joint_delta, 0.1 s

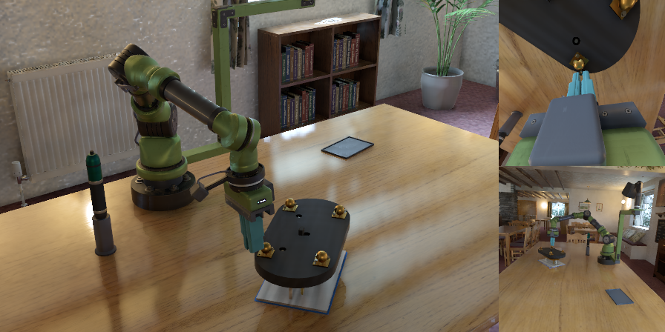R joints 41 48 53 76 -58 85 -98, 507 -72 135, 5 7 -100, 100 -9 4, 6. Camera 1268 -612 718, -74 52 -42, 58 81 -2

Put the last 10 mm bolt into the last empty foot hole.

R503503499507500489505494
